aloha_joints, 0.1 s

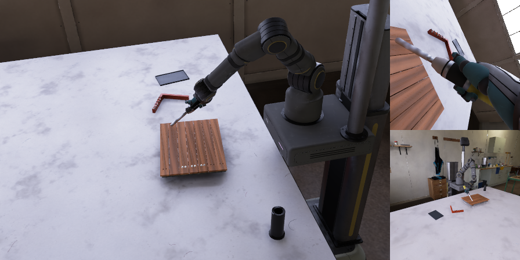R joints -36 35 -46 120 -35 41 100, 399 -163 866, -21 -16 -96, 17 -98 13, 0, tips 57 80 65, 18 26 64, 4 24 53. Torso joints 531. Base. Camera 614 1220 1802, -10 -80 -59, -98 17 -6
[-0.634, 0.609, -0.800, 2.090, -0.612, 0.708, 1.753, 0.00, 0.057, 0.080, 0.065, 0.018, 0.026, 0.064, 0.004, 0.024, 0.053, 0.531, 0.000, 0.000, 0.000]

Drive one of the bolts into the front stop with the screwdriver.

[-0.480, 0.656, -0.778, 2.025, -0.517, 0.644, 1.751, 0.00, 0.054, 0.080, 0.067, 0.018, 0.025, 0.058, 0.004, 0.027, 0.049, 0.531, 0.000, 0.000, 0.000]
